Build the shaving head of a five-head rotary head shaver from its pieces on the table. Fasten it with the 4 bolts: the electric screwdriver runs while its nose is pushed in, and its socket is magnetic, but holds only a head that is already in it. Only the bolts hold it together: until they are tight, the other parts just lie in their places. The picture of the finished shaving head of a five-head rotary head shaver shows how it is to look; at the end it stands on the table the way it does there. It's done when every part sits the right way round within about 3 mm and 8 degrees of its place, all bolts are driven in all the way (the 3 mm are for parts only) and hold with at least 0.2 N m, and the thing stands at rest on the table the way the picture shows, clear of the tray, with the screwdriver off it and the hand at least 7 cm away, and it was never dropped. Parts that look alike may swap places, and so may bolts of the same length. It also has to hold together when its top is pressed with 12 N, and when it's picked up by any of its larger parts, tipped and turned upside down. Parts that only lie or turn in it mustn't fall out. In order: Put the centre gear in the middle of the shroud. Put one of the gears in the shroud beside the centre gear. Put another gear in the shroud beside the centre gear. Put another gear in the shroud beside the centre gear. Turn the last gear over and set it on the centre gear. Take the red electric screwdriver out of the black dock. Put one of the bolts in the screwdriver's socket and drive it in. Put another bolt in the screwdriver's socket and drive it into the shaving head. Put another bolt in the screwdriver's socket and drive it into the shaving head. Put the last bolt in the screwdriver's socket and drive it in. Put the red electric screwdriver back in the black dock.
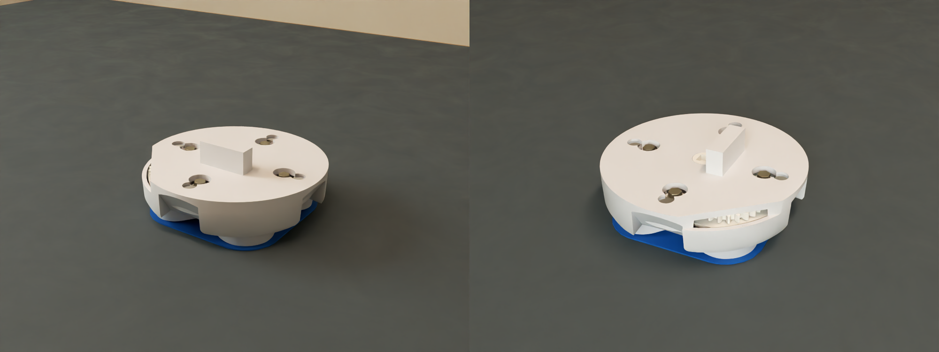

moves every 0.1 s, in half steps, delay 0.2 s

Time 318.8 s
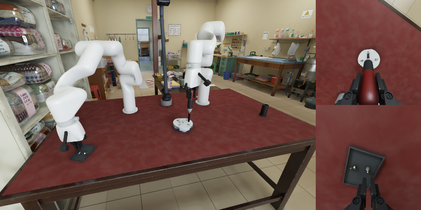C524 R396623398498598518401500488008e428509474 L547574447499600500426500433030e594493541

hold
R502502500
hold
hold
hold
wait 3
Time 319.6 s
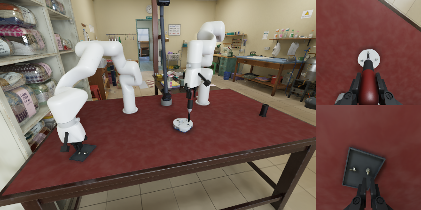C524 R396623398498598518401500487008e428509474 L547574447499600500426500433030e594493541

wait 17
L500500500
L498502500
L498506502
L498508502
L498508500
L500508498
L500508500
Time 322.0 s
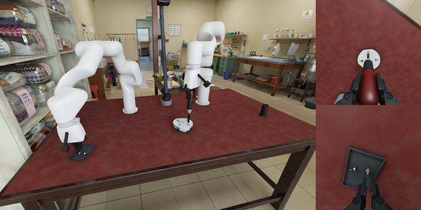C524 R396623398498598518401500487008e428509474 L547576447499600500426500433030e594493540

L500508500
L500506500
L500504500
L500498500
hold
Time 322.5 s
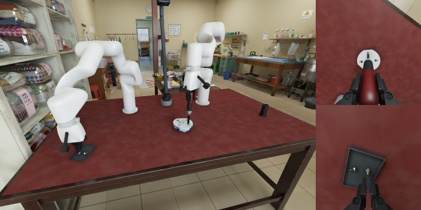C524 R396623398498598518401500487008e428509474 L547578446499600500426500433030e594493540

hold
hold
hold
hold
L500498500
hold
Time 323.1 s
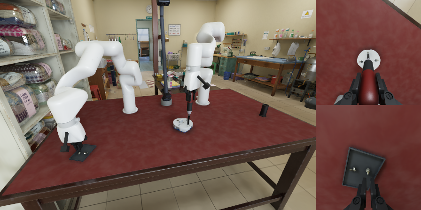C524 R396623398498598518401500487008e428509474 L547578446499600500426500433030e594493540

L500500502
L500502500
hold
hold
hold
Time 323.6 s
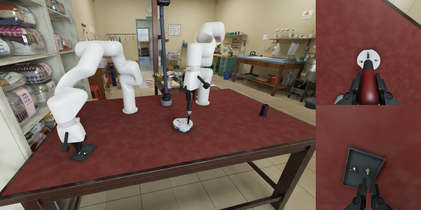C524 R396623398498598518401500487008e428509474 L547578446499600500426500433030e594493540

hold
L502502502
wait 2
L500500500
L498500500
L498500500
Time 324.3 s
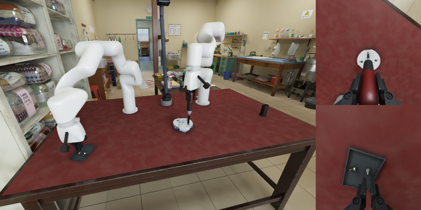C524 R396623398498598518401500487008e428509474 L547578447499600500426499433030e594493540

hold
hold
hold
hold
hold
